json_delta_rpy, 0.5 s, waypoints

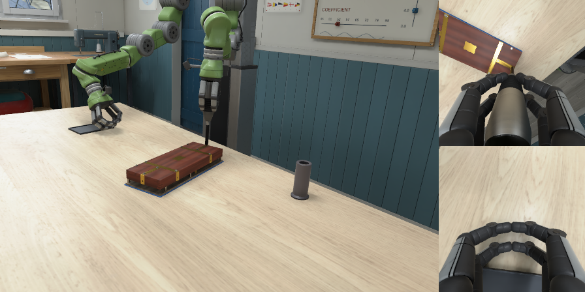R 546 77 26, -15 56 -81, 97 26 0, 0, tips 18 -6 130, 18 5 130, -18 6 130, -18 -7 130. L 403 490 174, 4 -2 -100, -73 -68 -2, 11, tips 19 13 145, 18 -14 145, -18 -12 144, -18 11 144. Base. Camera 1109 1362 423, -62 -72 -32, -76 64 5

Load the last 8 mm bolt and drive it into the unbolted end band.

{"right": {"position": {"x": -0.3, "y": 0.2, "z": 0.3}, "thumb": {"thumb_x": 0.0, "thumb_y": 0.7, "thumb_z": -0.4}, "index": {"index_x": 0.0, "index_y": -1.8, "index_z": -1.0}, "middle": {"middle_x": 0.0, "middle_y": -2.8, "middle_z": -1.4}, "ring": {"ring_x": 0.0, "ring_y": 2.4, "ring_z": -1.5}}, "left": {"position": {"x": 1.7, "y": -2.3, "z": 0.9}, "rotation": {"roll": 1.2, "pitch": 0.5, "yaw": 0.0}, "grip": 0.00, "thumb": {"thumb_x": -2.7, "thumb_y": -17.2, "thumb_z": -8.1}, "index": {"index_x": 7.0, "index_y": 25.9, "index_z": -14.0}, "middle": {"middle_x": 7.0, "middle_y": 23.0, "middle_z": -11.1}, "ring": {"ring_x": 7.0, "ring_y": -24.0, "ring_z": -13.0}}}
